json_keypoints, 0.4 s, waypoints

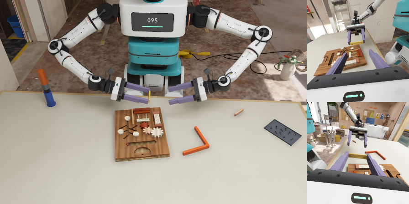R 362 -15 138, 0 97 -25, 100 0 0, 73. L 354 105 138, 4 -95 -30, -100 -4 0, 87. Base. Camera 1364 76 975, -75 -4 -66, -6 100 0
{"right": {"points": [362.2, -131.4, 168.1, 315.7, -15.4, 137.4, 409.0, -15.4, 137.8]}, "left": {"points": [349.5, 219.2, 174.1, 300.7, 102.8, 137.5, 407.9, 107.2, 137.8]}, "base": [0.0, 0.0, 0.000]}

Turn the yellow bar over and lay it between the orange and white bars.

{"right": {"points": [365.2, -110.9, 197.0, 326.0, -17.5, 118.9, 414.7, -23.5, 117.7]}, "left": {"points": [333.1, 289.3, 199.3, 318.9, 197.7, 118.8, 370.6, 204.8, 118.5]}}
